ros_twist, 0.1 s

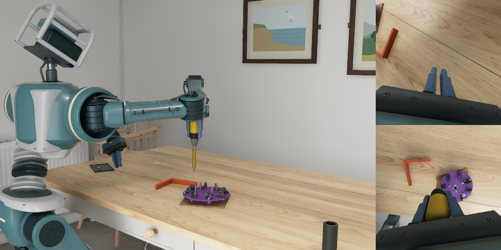R 535 -209 244, 0 1 -100, 41 -91 -1, 36. L 478 219 59, -22 -54 -81, -36 82 -45, 10. Base. Camera -783 -1405 543, 72 68 -14, 68 -73 0

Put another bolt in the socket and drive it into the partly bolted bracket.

right_twist: {linear: {x: 0.038, y: -0.112, z: -0.078}, angular: {x: 0.00, y: 0.00, z: 0.00}}
right_gripper: {position: 0.000}
left_twist: {linear: {x: 0.012, y: 0.169, z: -0.026}, angular: {x: 0.54, y: -0.63, z: -0.80}}
left_gripper: {position: 0.010}
cmd_vel: {linear: {x: 0.000, y: 0.000}, angular: {z: 0.00}}
